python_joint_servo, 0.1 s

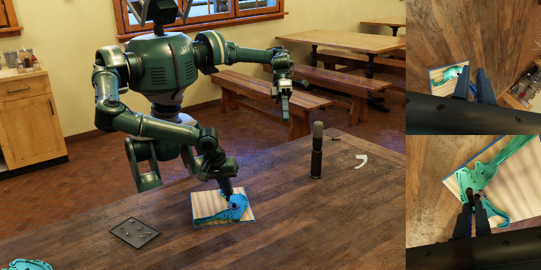R joints 78 20 -102 78 -90 58 -77, 503 -18 95, 2 28 -96, -72 -66 -21, 8. L joints 33 75 -32 125 74 -59 103, 456 264 270, 53 -36 -77, 66 -39 64, 13. Torso joints 438. Base. Camera 1376 -550 740, -81 43 -39, 49 87 -7
right.servo_j([1.361, 0.343, -1.772, 1.358, -1.579, 1.010, -1.337])
right.gripper.move(0.008)
left.servo_j([0.582, 1.312, -0.563, 2.186, 1.300, -1.031, 1.790])
left.gripper.move(0.013)
torso.move(0.438)
base.move(0.000, 0.000, 0.000)

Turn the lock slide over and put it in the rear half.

right.servo_j([1.370, 0.179, -1.842, 1.158, -1.602, 1.147, -1.287])
right.gripper.move(0.000)
left.servo_j([0.645, 1.296, -0.582, 2.180, 1.157, -1.185, 1.865])
